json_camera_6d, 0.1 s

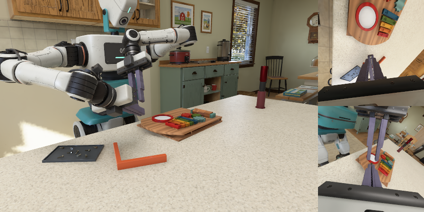R -66 20 708, 46 26 85, 88 -26 -40, 2. L -74 -23 719, 14 93 -32, 88 -27 -40, 16. Base. Camera 283, -2 -97 -25
{"right": {"position": [-0.066, 0.020, 0.708], "rotation": [-0.120, -0.929, 0.351, 0.878, -0.264, -0.399], "gripper": 0.002}, "left": {"position": [-0.074, -0.023, 0.719], "rotation": [0.458, 0.228, 0.859, 0.877, -0.273, -0.396], "gripper": 0.016}, "base": [0.000, 0.000, 0.000]}

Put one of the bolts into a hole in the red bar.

{"right": {"position": [-0.066, 0.020, 0.707], "rotation": [-0.120, -0.929, 0.351, 0.878, -0.264, -0.399], "gripper": 0.003}, "left": {"position": [-0.073, -0.022, 0.719], "rotation": [0.458, 0.228, 0.859, 0.877, -0.273, -0.396], "gripper": 0.013}, "base": [0.000, 0.000, 0.000]}
